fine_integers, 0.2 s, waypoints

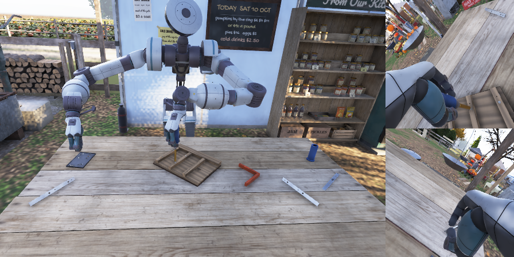R 677 -537 127, 13 7 -99, 98 11 14, 0, tips 24 45 133, 27 72 135, 8 55 93. L 662 -49 167, -3 18 -98, -91 41 10, 21, tips 20 -31 153, 33 -74 154, 9 -72 155. Base. Camera 1712 -74 750, -90 10 -43, 8 100 5
67731,-53696,12730,20466,23051,2120,0,2398,4477,13340,2690,7194,13543,849,5456,9257,66173,-4858,16676,-16515,25719,2609,2134,2044,-3097,15318,3269,-7385,15414,859,-7156,15463,0,0,0

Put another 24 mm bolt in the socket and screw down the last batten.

66699,-55166,12527,20792,22807,1996,3,2387,4467,13341,2656,7144,13554,819,5380,9232,66151,-4873,16818,-16395,25784,2603,672,2226,-5923,14510,3043,-5886,14827,848,-5989,14849,93,-47,-4
